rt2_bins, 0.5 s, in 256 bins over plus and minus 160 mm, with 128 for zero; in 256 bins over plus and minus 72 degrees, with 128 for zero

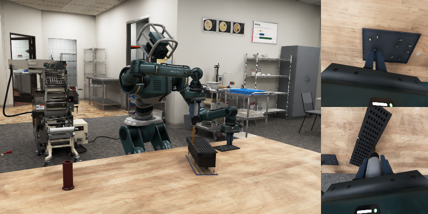R 562 -216 262, -1 -1 -100, 0 -100 1, 35. L 509 221 24, 0 -1 -100, -39 -92 0, 8. Base. Camera 1454 -1353 502, -70 70 -14, 71 71 2

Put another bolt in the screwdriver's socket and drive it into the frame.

0 128 127 125 128 127 128 255 128 128 122 128 128 128 234 128 128 128
